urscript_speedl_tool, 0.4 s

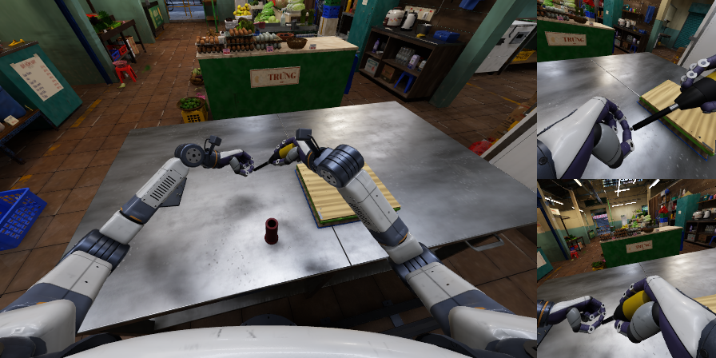R 31 370 428, -70 67 26, 23 -14 96, 27, tips 16 24 124, 23 65 126, 7 67 126, -10 43 56, -22 42 51. L -58 472 460, 70 67 -24, -29 -4 -96, 0, tips 18 -40 107, 20 -52 107, 6 -44 65, -10 -42 57, -22 -41 52. Base. Head 0 48. Camera 597, 0 74 67, 100 0 0

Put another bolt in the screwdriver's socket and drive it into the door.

speedl(in_tool([0.000, 0.000, 0.000, 0.00, 0.00, 0.00]), a=5) # right
rq_move(224) # right
set_thumb([0.000, 0.000, 0.000]) # right
set_index([0.000, 0.000, 0.000]) # right
set_middle([0.000, 0.000, 0.000]) # right
set_ring([0.000, 0.000, 0.000]) # right
set_little([0.000, 0.000, 0.000]) # right
speedl(in_tool([0.011, 0.002, 0.000, 0.00, 0.00, 0.00]), a=5) # left
rq_move(254) # left
set_thumb([0.000, 0.000, 0.000]) # left
set_index([0.000, 0.000, 0.000]) # left
set_middle([0.000, 0.000, 0.000]) # left
set_ring([0.000, 0.000, 0.000]) # left
set_little([0.000, 0.000, 0.000]) # left
set_base([0.000, 0.000, 0.000])
set_head([0.00, 0.00])
